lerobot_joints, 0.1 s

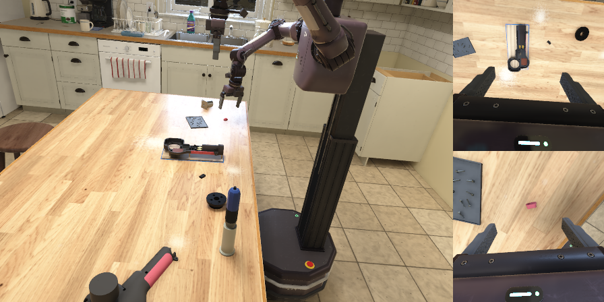R joints 70 74 -100 111 -60 -24 -3, 394 -355 100, 14 -8 -99, -81 -58 -6, 110. L joints 138 22 -114 94 -84 43 155, 472 99 476, 0 0 -100, 0 100 0, 110. Torso joints 802. Base. Camera 431 1301 725, -2 -88 -48, -100 -2 9
{"right_j1.pos": 69.8, "right_j2.pos": 74.4, "right_j3.pos": -99.8, "right_j4.pos": 111.1, "right_j5.pos": -59.8, "right_j6.pos": -23.6, "right_j7.pos": -3.4, "right_grip.pos": 100, "left_j1.pos": 137.9, "left_j2.pos": 21.9, "left_j3.pos": -114.5, "left_j4.pos": 94.1, "left_j5.pos": -84.0, "left_j6.pos": 43.1, "left_j7.pos": 154.7, "left_grip.pos": 100, "t1.pos": 802.0, "forward.pos": 0.0, "left.pos": 0.0, "turn_left.pos": 0.0}

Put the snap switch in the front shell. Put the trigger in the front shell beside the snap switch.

{"right_j1.pos": 71.1, "right_j2.pos": 72.9, "right_j3.pos": -101.7, "right_j4.pos": 110.5, "right_j5.pos": -61.0, "right_j6.pos": -25.2, "right_j7.pos": -7.2, "right_grip.pos": 100, "left_j1.pos": 138.0, "left_j2.pos": 21.8, "left_j3.pos": -114.5, "left_j4.pos": 94.0, "left_j5.pos": -84.2, "left_j6.pos": 43.3, "left_j7.pos": 154.6, "left_grip.pos": 100, "t1.pos": 801.2, "forward.pos": 0.0, "left.pos": 0.1, "turn_left.pos": 0.0}
